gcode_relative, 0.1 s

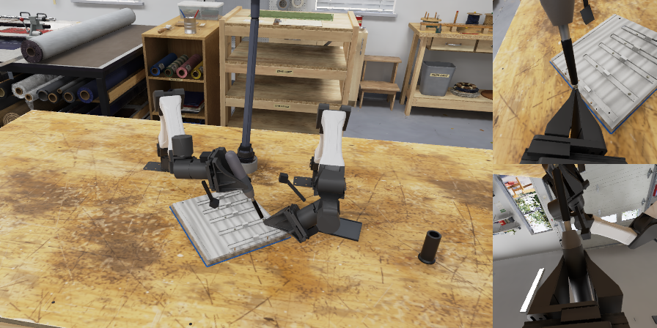R 468 78 223, 10 98 15, -99 9 5, 31. L 468 144 104, 8 -78 -62, -94 14 -30, 2. Camera 1373 222 798, -86 -14 -49, -17 99 2

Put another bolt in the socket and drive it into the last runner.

T1 G91 G1 X0.0 Y0.0 Z0.0 A0.1 B-0.1 C0.1 S26.6
T2 G91 G1 X-0.7 Y-0.9 Z2.0 A0.0 B0.0 C0.0 S1.7
